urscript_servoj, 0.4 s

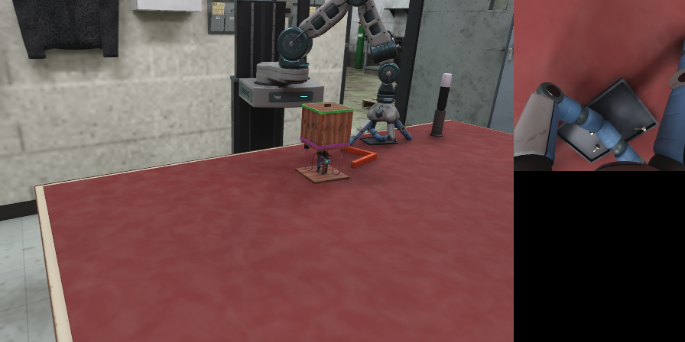R joints -10 -48 42 118 0 20 -125, 402 312 752, 1 0 -100, -100 -6 -1, 0, tips 0 -7 126, 128 0 134, 0 7 126, -128 0 135. Torso joints 587. Base. Camera 1627 -490 1169, -90 25 -36, 26 97 2
servoj([-0.1698, -0.8455, 0.7293, 2.0654, 0.0021, 0.3423, -2.1870])
rq_move(255)
set_thumb([0.000, -0.007, 0.126])
set_index([0.128, 0.000, 0.134])
set_middle([0.000, 0.007, 0.126])
set_ring([-0.128, 0.000, 0.135])
set_torso([0.587])
set_base([0.000, 0.000, 0.0000])

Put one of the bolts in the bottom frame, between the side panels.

servoj([-0.1634, -0.8522, 0.6580, 2.0818, 0.0019, 0.3993, -2.2078])
set_thumb([0.000, -0.006, 0.126])
set_index([0.116, 0.000, 0.145])
set_middle([0.000, 0.004, 0.124])
set_ring([-0.117, 0.000, 0.145])
set_base([0.000, 0.000, -0.0001])
